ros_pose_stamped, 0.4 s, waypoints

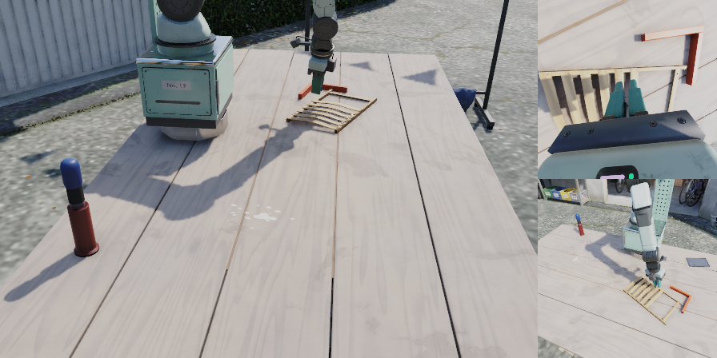R 347 190 69, -7 27 -96, 23 94 25, 11. Camera 402 -1425 634, -11 87 -48, 99 13 0
pose: {position: {x: 0.3475, y: 0.1899, z: 0.0690}, orientation: {x: -0.112, y: -0.984, z: -0.132, w: 0.051}}
gripper: {position: 0.0112}

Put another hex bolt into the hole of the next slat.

pose: {position: {x: 0.2207, y: 0.2611, z: 0.0713}, orientation: {x: -0.049, y: -0.985, z: -0.135, w: -0.097}}
